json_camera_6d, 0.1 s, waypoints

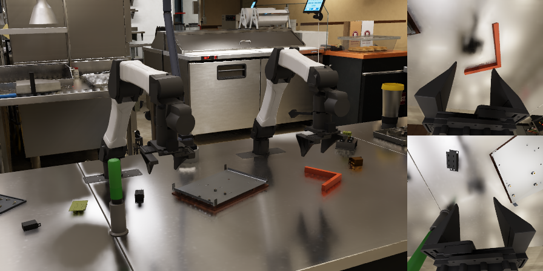R -118 92 1268, -2 94 34, 91 -13 39, 75. L 359 52 1462, 4 97 25, 92 -14 38, 75. Camera 1307, -2 -96 -26
{"right": {"position": [-0.118, 0.092, 1.268], "rotation": [-0.412, -0.314, 0.855, 0.911, -0.125, 0.393], "gripper": 0.075}, "left": {"position": [0.359, 0.052, 1.462], "rotation": [-0.399, -0.218, 0.890, 0.916, -0.137, 0.377], "gripper": 0.075}}

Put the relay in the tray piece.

{"right": {"position": [-0.119, 0.098, 1.270], "rotation": [-0.412, -0.314, 0.855, 0.911, -0.125, 0.393], "gripper": 0.075}, "left": {"position": [0.359, 0.052, 1.462], "rotation": [-0.400, -0.218, 0.890, 0.916, -0.137, 0.377], "gripper": 0.075}}
